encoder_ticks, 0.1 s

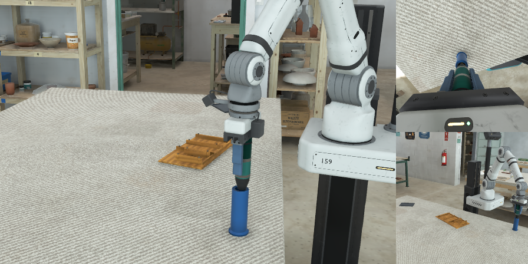R joints 25 26 111 0 43 72, 502 -208 926, 0 0 -100, -99 12 0, 35. Torso joints 480. Base. Camera 1537 43 1335, -90 -31 -30, -33 94 1
2335,2343,3310,2048,2542,2862,35,480,0,0,2048

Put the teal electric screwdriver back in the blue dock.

2335,2342,3310,2048,2542,2862,0,480,0,0,2048
